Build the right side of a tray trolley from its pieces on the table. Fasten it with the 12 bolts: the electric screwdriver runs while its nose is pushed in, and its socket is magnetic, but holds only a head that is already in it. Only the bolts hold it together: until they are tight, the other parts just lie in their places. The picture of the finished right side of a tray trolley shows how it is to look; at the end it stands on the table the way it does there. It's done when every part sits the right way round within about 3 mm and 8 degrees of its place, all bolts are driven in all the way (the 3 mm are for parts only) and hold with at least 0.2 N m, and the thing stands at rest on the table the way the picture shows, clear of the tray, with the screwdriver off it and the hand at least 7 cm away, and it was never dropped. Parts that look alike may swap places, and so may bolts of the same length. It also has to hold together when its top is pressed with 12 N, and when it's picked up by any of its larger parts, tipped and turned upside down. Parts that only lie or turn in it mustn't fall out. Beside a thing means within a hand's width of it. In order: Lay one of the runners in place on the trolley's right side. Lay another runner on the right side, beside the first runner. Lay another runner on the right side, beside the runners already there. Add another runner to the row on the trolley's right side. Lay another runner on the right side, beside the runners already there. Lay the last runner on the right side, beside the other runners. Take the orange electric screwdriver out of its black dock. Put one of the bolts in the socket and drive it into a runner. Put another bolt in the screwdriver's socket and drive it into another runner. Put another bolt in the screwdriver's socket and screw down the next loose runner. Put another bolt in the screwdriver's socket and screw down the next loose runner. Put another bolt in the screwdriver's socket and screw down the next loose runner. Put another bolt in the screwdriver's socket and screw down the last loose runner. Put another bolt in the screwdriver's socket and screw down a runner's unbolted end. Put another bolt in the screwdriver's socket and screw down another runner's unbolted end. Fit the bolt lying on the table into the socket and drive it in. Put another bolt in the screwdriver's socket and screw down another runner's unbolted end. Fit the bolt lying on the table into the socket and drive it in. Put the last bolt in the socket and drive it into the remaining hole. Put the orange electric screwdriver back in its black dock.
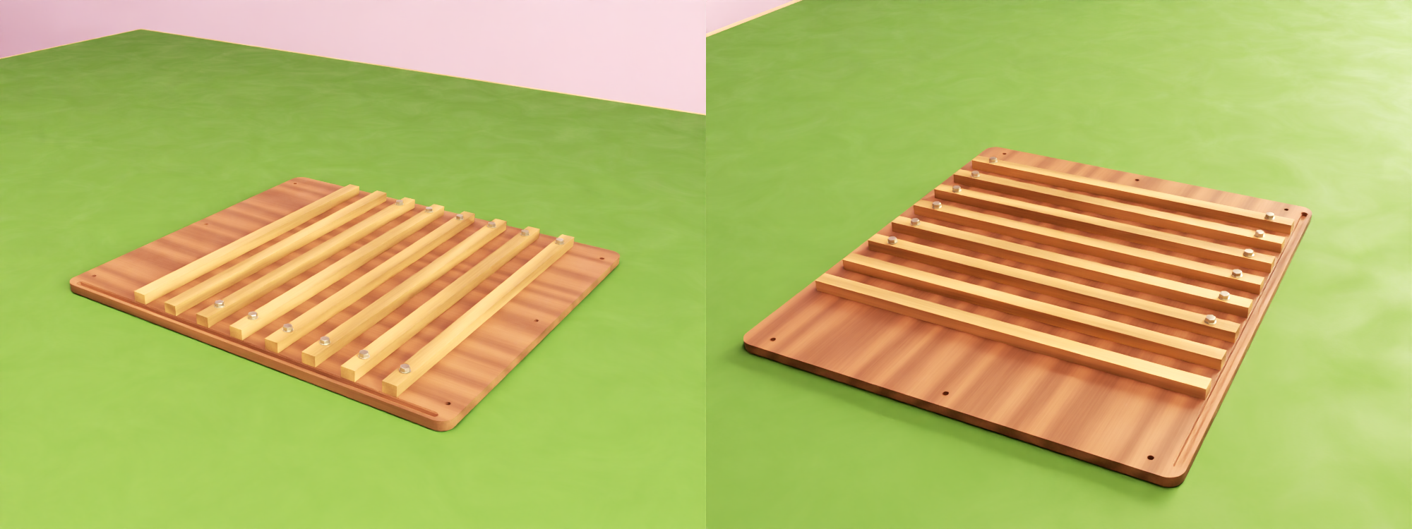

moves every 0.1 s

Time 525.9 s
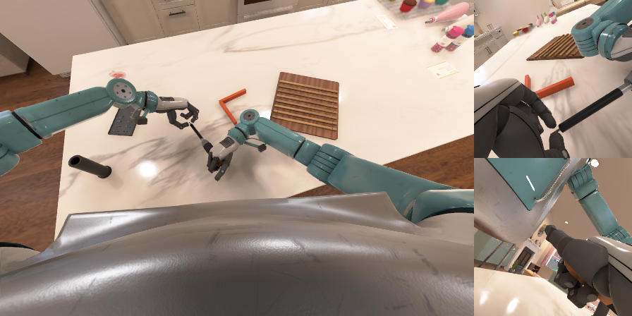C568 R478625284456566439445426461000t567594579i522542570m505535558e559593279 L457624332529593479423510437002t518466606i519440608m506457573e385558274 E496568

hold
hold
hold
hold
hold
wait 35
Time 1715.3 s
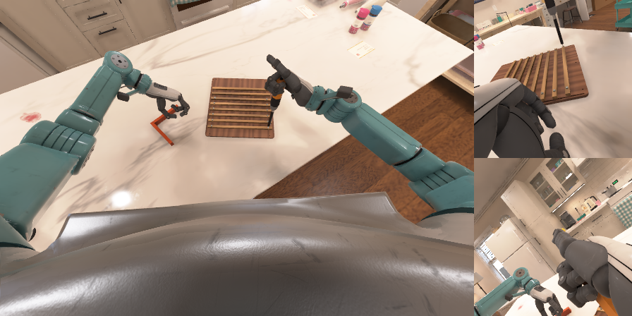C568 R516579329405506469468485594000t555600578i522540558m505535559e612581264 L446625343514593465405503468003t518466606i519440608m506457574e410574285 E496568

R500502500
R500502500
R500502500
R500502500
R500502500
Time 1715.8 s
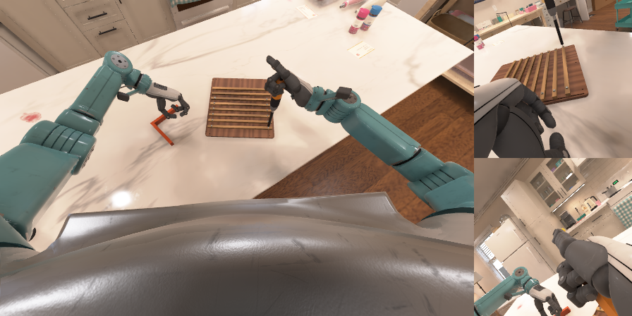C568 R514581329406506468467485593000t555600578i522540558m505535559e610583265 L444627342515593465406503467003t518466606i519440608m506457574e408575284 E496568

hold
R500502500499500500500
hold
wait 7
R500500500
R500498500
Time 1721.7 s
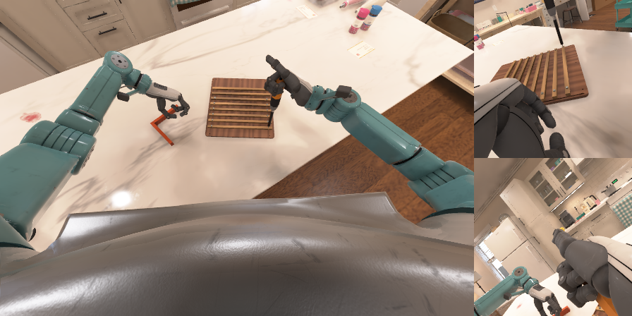C568 R516580330405506469468486594000t555600578i522540558m505535559e611581264 L446625343514593465405503468003t518466606i519440608m506457574e410574285 E496568

R499497500
hold
R500500500
R501501500
R501502500
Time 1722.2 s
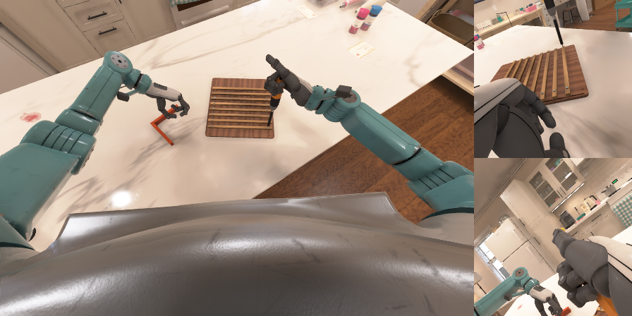C568 R516580330405506469468486594000t555600578i522540558m505535559e611582264 L446625343514593465405503468003t518466606i519440608m506457574e410574285 E496568

R500502500
hold
R500502500
R500502500
hold
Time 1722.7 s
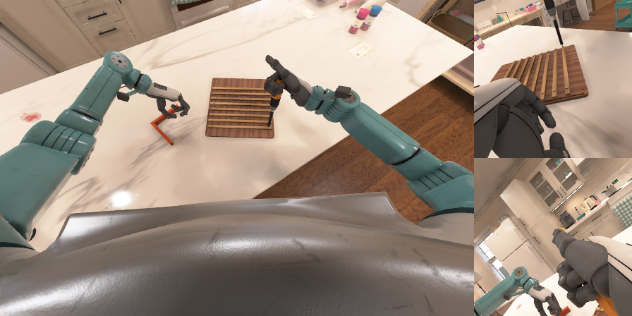C568 R514581330406507468467485593000t555600578i522540558m505535559e610583265 L444627342515593465406503467003t518466606i519440608m506457574e408575284 E496568

R500502500
hold
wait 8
R500500500
R499498499
R499497499
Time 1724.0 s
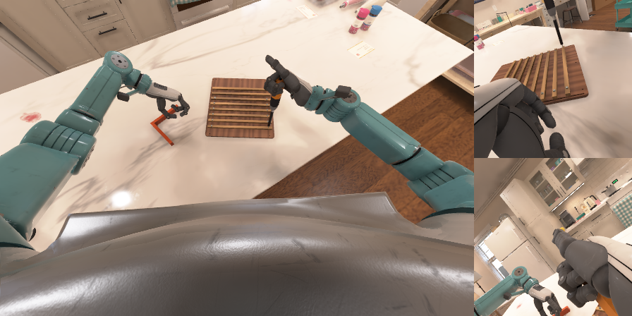C568 R514581330406507468467486593000t555600578i522540558m505535559e610583265 L444627342515593465406503467003t518466606i519440608m506457574e408575284 E496568

R500497500
hold
R500500500
R499501500
R500502500
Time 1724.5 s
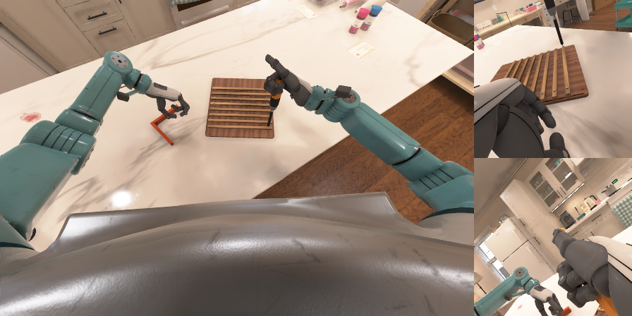C568 R516579330405506469468486594000t555600578i522540558m505535559e611582264 L446625343514593465405503468003t518466606i519440608m506457574e410574285 E496568

R500502500
R500502500
R500502500
hold
R501502500
hold
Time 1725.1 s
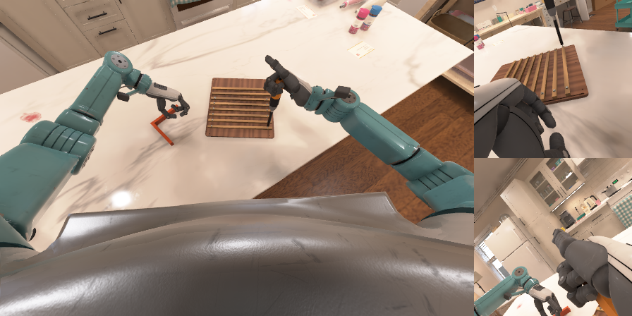C568 R514581330406507468467485593000t555600578i522540558m505535559e610583265 L444627342515593465406503467003t518466606i519440608m506457574e408575284 E496568

R500502500
hold
R500502500
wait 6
R500501500
R501499500
R501497500
R501495500
R501494500
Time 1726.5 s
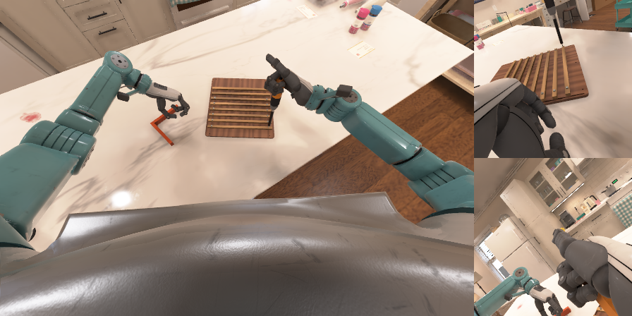C568 R516579330405506469468486594000t555600578i522540558m505535559e611581264 L446625343514593465405503468003t518466606i519440608m506457574e410574285 E496568

R500495500
hold
hold
hold
hold
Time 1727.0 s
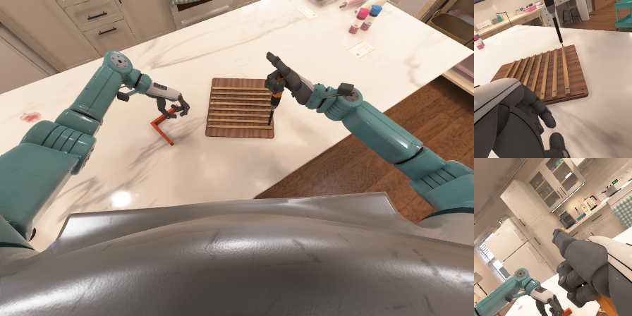C568 R516578330405506469468486594000t555600578i522540558m505535559e612581265 L446625343514593465405503468003t518466606i519440608m506457574e410574285 E496568

hold
hold
hold
hold
hold
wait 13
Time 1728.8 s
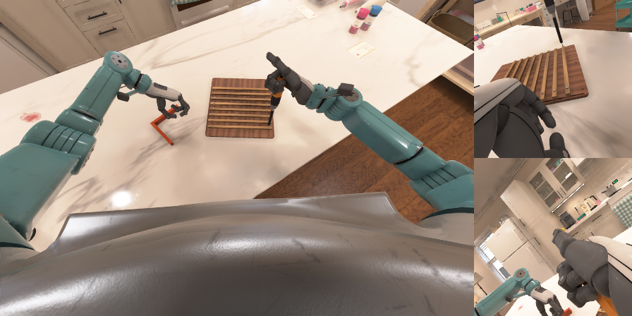C568 R516578330405506469468486594000t555600578i522540558m505535559e612581265 L446625343514593465405503468003t518466606i519440608m506457574e410574285 E496568

hold
hold
hold
hold
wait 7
R500501500
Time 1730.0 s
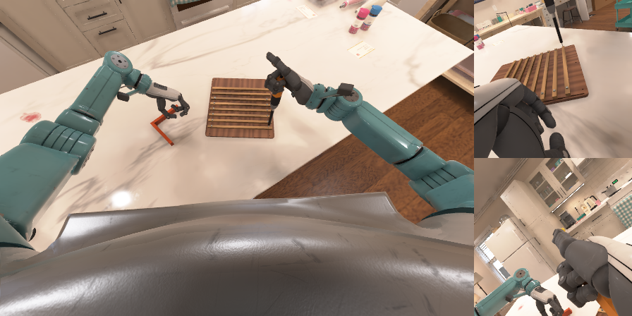C568 R516578330405506469468486594000t555600578i522540558m505535559e612581265 L446625343514593465405503468003t518466606i519440608m506457574e410574285 E496568

R500503500
R500503500
hold
R500501500
R500502500
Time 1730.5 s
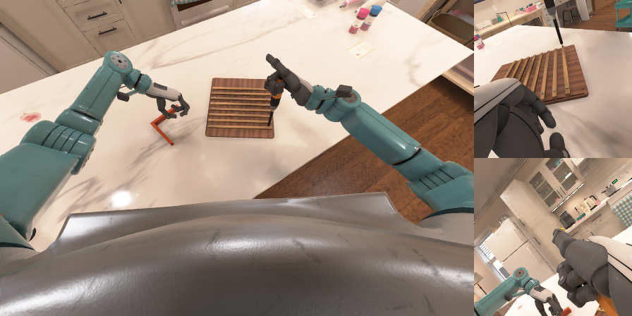C568 R516579330405506469468486594000t555600578i522540558m505535559e611582264 L446625343514593465405503468003t518466606i519440608m506457574e410574285 E496568

R500502500
R500502500
R500502500
R500502499
hold
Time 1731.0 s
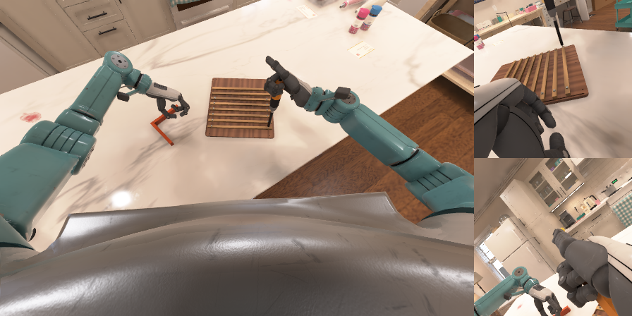C568 R516580330405506469468486594000t555600578i522540558m505535559e611583264 L446625343514593465405503468003t518466606i519440608m506457574e410574285 E496568

hold
R500500500
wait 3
R500500500
R500502500
R500503500
R500502500
R500502500
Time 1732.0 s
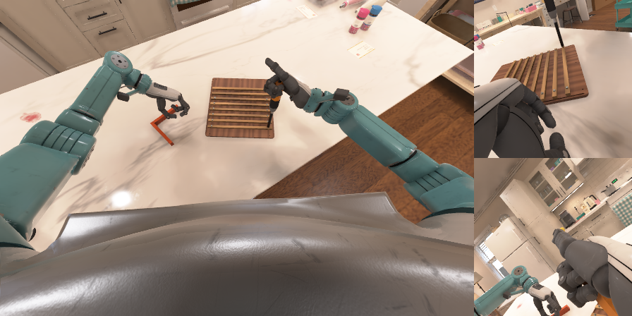C568 R516581330405506469468486594000t555600578i522540558m505535559e610583264 L446625343514593465405503468003t518466606i519440608m506457574e410574285 E496568

R500502500
R500503500
hold
R500503500
R500503500
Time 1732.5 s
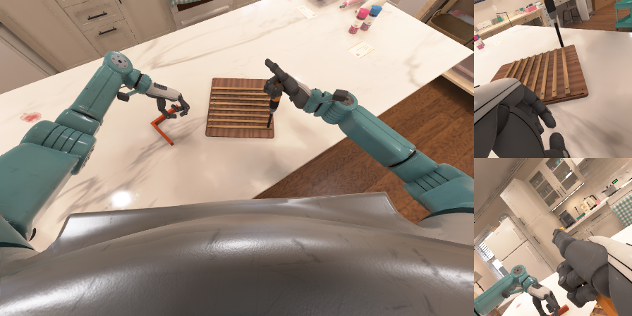C568 R514583330406507468467485593000t555600578i522540558m505535559e609585264 L444627342515593465406503467003t518466606i519440608m506457574e408575284 E496568

R500504500
hold
hold
R501503500
R501504500
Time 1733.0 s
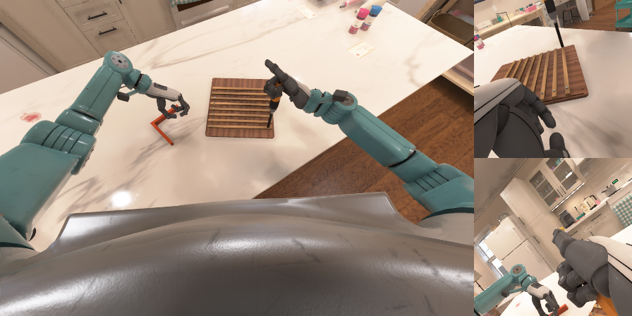C568 R514584330406507468467485593000t555600578i522540558m505535559e609585264 L444627342515593465406503467003t518466606i519440608m506457574e408575284 E496568

hold
hold
hold
hold
R500504500
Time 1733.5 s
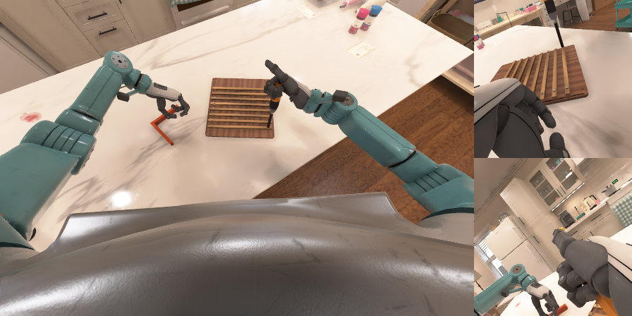C568 R514584330406507468467485593000t555600578i522540558m505535559e609585264 L444627342515593465406503467003t518466606i519440608m506457574e408575284 E496568

hold
hold
hold
hold
R500504500
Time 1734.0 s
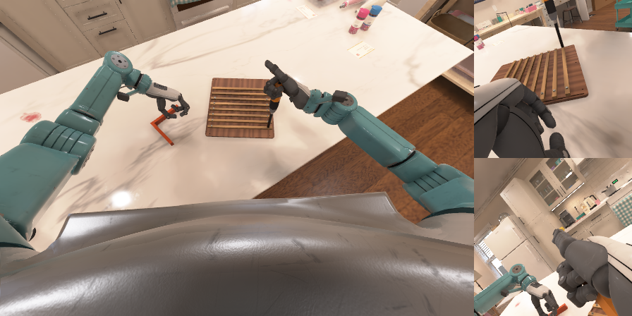C568 R514584330406507468467485593000t555600578i522540558m505535559e609585264 L444626342515593465406503467003t518466606i519440608m506457574e408575284 E496568

hold
hold
hold
hold
hold
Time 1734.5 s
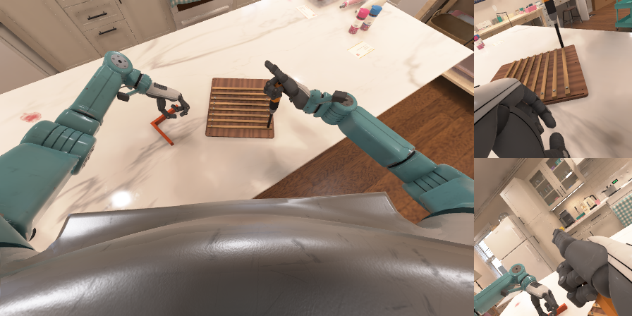C568 R514585330406508468467485593000t555600578i522540558m505535559e608585264 L444626342515593465406503467003t518466606i519440608m506457574e408575284 E496568

hold
R500504500
hold
hold
hold
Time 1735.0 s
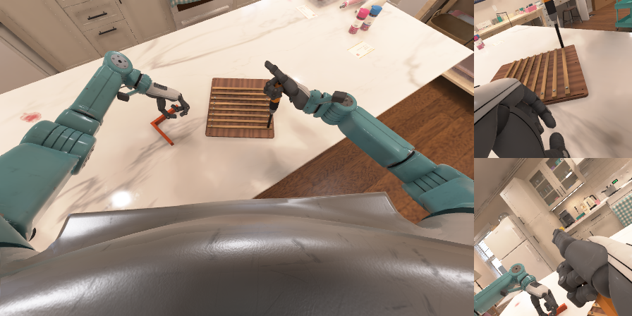C568 R514585330406508468467485593000t555600578i522540558m505535559e608585264 L444626342515593465406503467003t518466606i519440608m506457574e408575284 E496568

hold
hold
hold
hold
R500504500
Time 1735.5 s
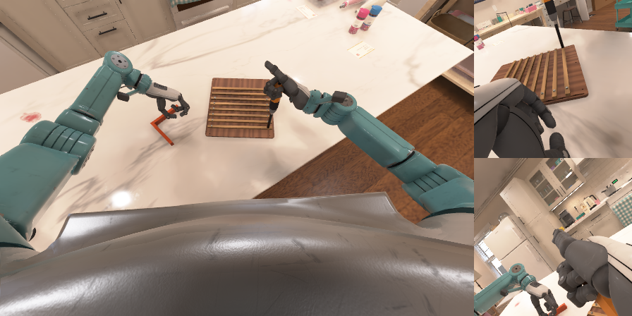C568 R514585330406508468467485593000t555600578i522540558m505535559e608585264 L444626342515593465406503467003t518466606i519440608m506457574e408575284 E496568

hold
hold
hold
hold
hold
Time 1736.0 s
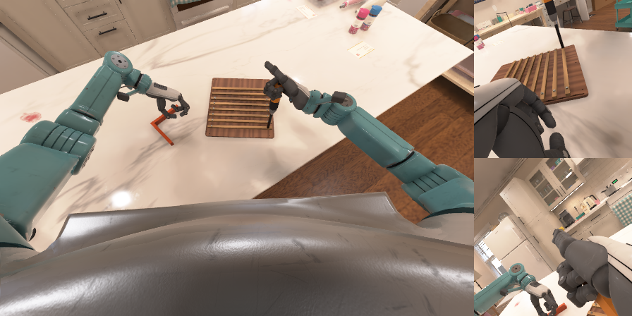C568 R514585330406508468467485593000t555600578i522540558m505535559e608585264 L444626342515593465406503467003t518466606i519440608m506457574e408575284 E496568

hold
hold
hold
hold
hold
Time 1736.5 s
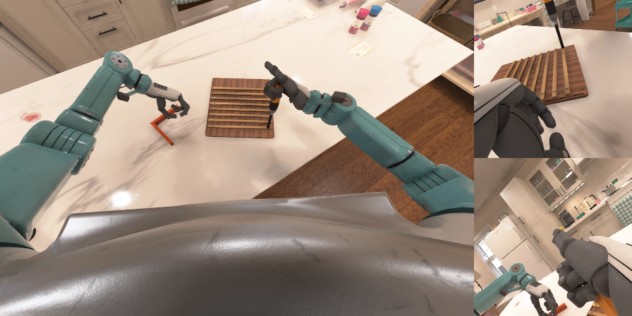C568 R514585330406507468467485593000t555600578i523540558m505535559e608585264 L444626342515593465406503467003t518466606i519440608m506457574e408575284 E496568

hold
Re433558467
R500503500
hold
R503503501
